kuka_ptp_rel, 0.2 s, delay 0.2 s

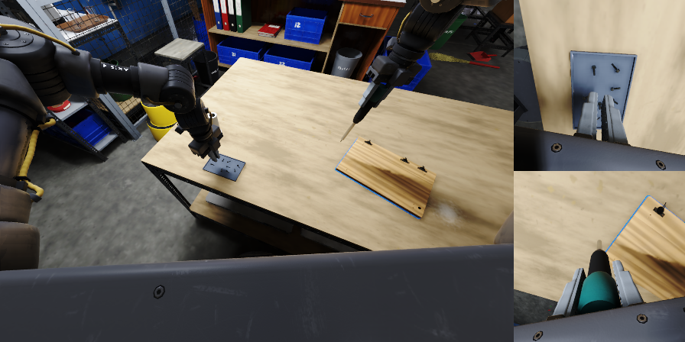R joints 125 37 -132 79 -73 38 -55, 577 -381 242, -3 13 -99, 4 -99 -14, 36. L joints 102 20 -118 101 -58 5 47, 525 134 60, 4 -11 -99, 83 -56 9, 7. Torso joints 655. Base. Camera 120 -4 577, 54 -3 -84, -5 -100 0

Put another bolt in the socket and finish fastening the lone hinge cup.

R: PTP_REL {A1 -1.54, A2 0.68, A3 -1.95, A4 -6.65, A5 -1.81, A6 -0.70, A7 3.77}
R: GRIP(0.0)
L: PTP_REL {A1 -0.72, A2 -0.15, A3 -0.05, A4 -0.42, A5 -0.33, A6 -0.58, A7 1.90}
L: GRIP(8.4)
